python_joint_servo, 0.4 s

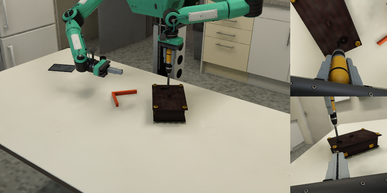R joints 56 13 -89 63 -21 55 -110, 544 149 141, -34 94 -10, 94 34 0, 2. L joints 73 76 -84 122 81 -83 47, 452 377 225, 0 -1 -100, 0 -100 1, 30. Torso joints 714. Base. Camera 1821 1258 860, -71 -53 -45, -60 80 1
right.servo_j([0.985, 0.222, -1.549, 1.102, -0.361, 0.961, -1.922])
right.gripper.move(0.002)
left.servo_j([1.275, 1.321, -1.469, 2.134, 1.417, -1.454, 0.821])
left.gripper.move(0.030)
torso.move(0.714)
base.move(0.000, 0.000, 0.000)

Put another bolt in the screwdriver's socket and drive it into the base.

right.servo_j([0.985, 0.221, -1.549, 1.101, -0.360, 0.961, -1.922])
right.gripper.move(0.000)
left.servo_j([1.268, 1.319, -1.474, 2.136, 1.404, -1.448, 0.827])
left.gripper.move(0.020)
